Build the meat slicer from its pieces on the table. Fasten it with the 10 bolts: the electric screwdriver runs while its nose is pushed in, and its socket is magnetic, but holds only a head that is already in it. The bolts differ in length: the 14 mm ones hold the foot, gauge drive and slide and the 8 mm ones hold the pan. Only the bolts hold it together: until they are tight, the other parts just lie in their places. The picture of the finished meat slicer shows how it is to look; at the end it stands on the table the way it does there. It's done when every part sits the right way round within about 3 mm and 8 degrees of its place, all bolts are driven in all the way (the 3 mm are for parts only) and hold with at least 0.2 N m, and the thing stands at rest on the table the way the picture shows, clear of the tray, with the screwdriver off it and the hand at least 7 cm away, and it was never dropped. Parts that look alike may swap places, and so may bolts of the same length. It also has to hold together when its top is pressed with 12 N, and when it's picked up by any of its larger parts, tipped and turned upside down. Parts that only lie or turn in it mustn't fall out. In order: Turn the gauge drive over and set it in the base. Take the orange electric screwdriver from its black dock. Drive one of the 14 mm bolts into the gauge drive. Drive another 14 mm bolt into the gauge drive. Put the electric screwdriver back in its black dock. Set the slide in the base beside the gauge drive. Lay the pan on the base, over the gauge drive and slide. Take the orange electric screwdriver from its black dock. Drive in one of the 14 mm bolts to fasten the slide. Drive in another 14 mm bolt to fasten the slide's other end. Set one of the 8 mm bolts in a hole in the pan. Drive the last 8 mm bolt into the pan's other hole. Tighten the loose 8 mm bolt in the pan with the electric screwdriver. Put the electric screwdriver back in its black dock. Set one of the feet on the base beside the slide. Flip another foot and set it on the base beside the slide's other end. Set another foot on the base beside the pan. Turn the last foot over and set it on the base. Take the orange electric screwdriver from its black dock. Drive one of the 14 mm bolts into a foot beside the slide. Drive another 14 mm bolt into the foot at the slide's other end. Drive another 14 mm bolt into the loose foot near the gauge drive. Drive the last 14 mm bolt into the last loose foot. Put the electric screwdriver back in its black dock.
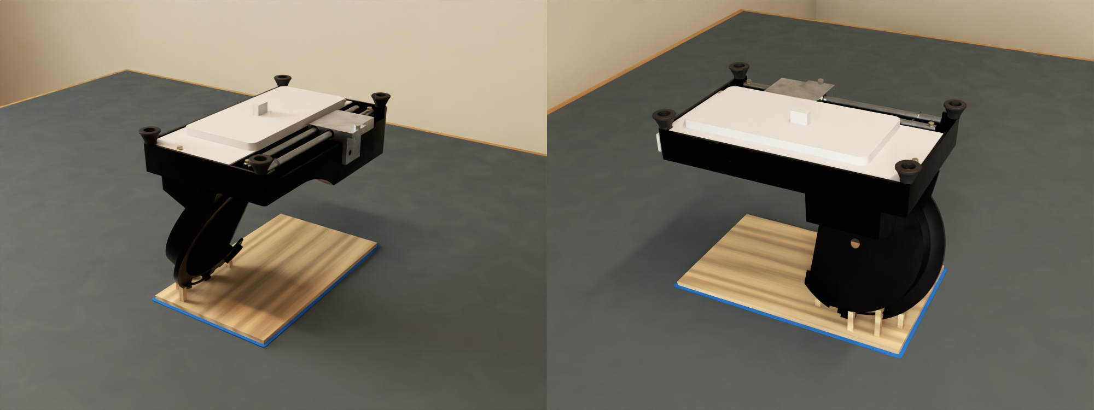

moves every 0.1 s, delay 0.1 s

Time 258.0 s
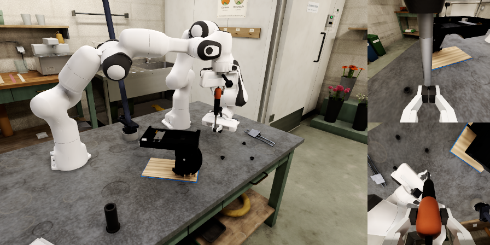C525 R542582514500600500407500464034e427536481 L542633514454523414412500548002e528510579

R500497500
R500496500
hold
R500498501
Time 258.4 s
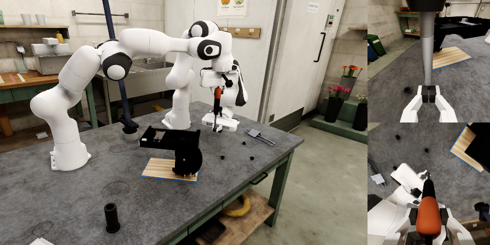C525 R542581513500600500407500464034e427536482 L542633514454523414412500548002e527510579

R500500501
R500501500
R500501499
hold
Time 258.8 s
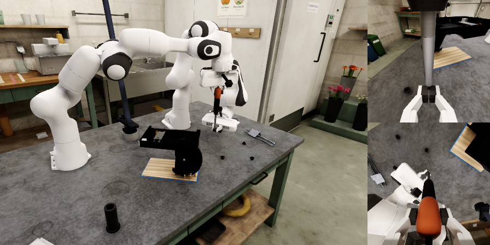C525 R542582514500600500407500464034e427536481 L542633514454523414412500548002e527510579

R500500500
hold
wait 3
R499500500
R499500499
